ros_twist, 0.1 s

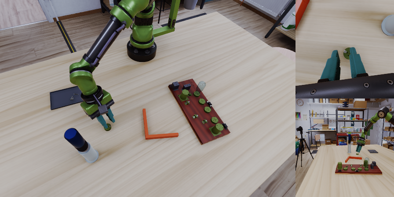R 342 -348 43, 34 9 -94, 26 -96 0, 24. Camera 622 -380 588, -45 34 -83, 52 85 7

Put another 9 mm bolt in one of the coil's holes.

twist: {linear: {x: -0.008, y: -0.012, z: -0.003}, angular: {x: -0.28, y: 0.88, z: 0.31}}
gripper: {position: 0.024}
